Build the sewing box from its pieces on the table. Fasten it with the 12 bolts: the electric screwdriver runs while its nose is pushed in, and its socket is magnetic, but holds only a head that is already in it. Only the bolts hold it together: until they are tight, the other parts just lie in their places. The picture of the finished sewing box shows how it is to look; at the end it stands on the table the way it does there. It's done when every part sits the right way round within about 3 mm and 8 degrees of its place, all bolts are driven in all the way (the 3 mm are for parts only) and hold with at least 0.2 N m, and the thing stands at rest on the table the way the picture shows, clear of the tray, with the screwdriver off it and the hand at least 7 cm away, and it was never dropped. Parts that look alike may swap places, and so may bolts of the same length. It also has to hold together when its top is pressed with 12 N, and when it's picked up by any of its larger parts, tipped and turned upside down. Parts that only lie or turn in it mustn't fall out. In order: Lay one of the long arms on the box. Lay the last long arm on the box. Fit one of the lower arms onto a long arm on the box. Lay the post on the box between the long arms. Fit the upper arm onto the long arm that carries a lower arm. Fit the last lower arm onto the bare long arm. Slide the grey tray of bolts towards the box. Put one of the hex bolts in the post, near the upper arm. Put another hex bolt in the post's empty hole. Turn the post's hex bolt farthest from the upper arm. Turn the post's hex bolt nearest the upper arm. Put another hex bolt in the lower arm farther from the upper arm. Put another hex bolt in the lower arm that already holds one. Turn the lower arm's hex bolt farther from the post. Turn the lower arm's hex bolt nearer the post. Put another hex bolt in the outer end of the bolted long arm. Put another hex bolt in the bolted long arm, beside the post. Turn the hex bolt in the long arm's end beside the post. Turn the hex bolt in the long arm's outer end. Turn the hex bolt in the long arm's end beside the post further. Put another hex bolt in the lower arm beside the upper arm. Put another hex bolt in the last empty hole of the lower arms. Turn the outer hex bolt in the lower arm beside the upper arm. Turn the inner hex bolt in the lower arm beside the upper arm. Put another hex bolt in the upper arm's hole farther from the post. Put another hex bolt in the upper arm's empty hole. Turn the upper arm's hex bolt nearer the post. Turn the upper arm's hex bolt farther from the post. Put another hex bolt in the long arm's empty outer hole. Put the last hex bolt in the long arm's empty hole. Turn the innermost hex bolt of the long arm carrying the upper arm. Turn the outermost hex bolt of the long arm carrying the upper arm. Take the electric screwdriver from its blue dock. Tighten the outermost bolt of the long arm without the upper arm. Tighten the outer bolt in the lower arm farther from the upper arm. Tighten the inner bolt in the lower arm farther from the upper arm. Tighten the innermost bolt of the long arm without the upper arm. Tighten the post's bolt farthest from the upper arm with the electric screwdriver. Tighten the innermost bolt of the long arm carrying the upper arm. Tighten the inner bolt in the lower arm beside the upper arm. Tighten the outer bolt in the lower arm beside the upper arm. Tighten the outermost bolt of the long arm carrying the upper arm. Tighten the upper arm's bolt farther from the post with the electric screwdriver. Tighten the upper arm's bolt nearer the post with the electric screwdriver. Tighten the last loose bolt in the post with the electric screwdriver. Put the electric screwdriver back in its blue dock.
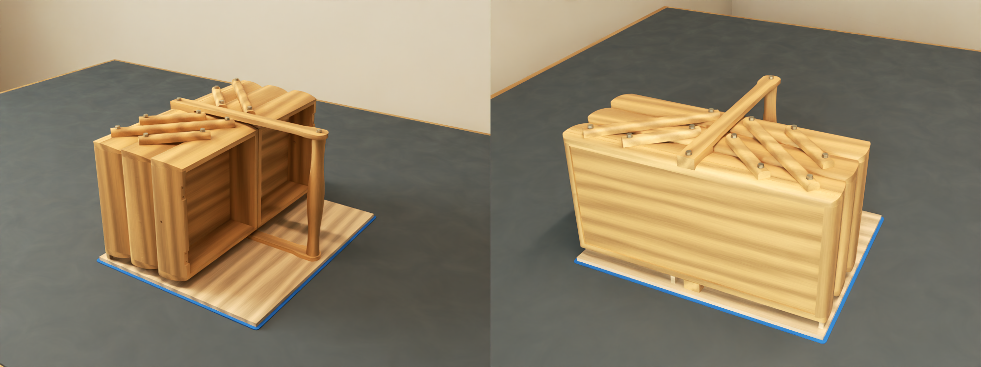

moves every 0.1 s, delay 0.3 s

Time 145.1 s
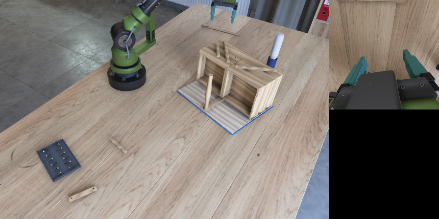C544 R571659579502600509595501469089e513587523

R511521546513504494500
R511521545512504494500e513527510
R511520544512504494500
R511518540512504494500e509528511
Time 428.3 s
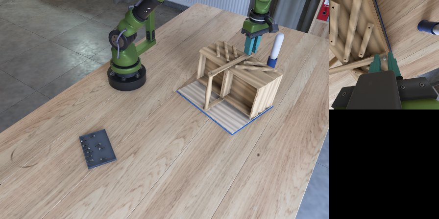C544 R584647486500600500586500551020e506579485

hold
hold
hold
R500500500501500501500
R500500500503500502500
R501500499505500503500
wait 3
R500500500500500500480
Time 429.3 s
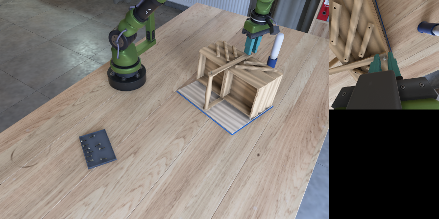C544 R584647486497600504586500551020e508580484

hold
hold
hold
hold
hold
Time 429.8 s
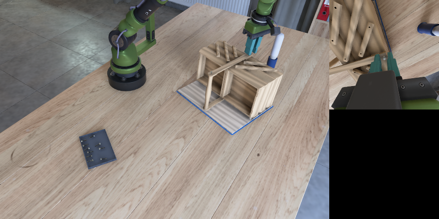C544 R584647486497600505586500551010e508581484

R500501500499500499500
R500501501497500498500
R500501501495506497500
R500502501496526499500
R500502500499544500500
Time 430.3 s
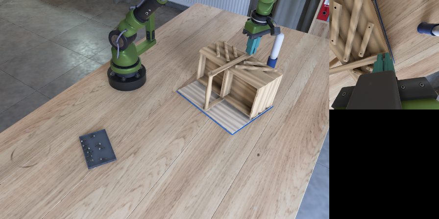C544 R584647486497600505586500551006e508580484

R500502500501551500500
R500502500500553500500
R500502500500553500500
R500502500500553500500
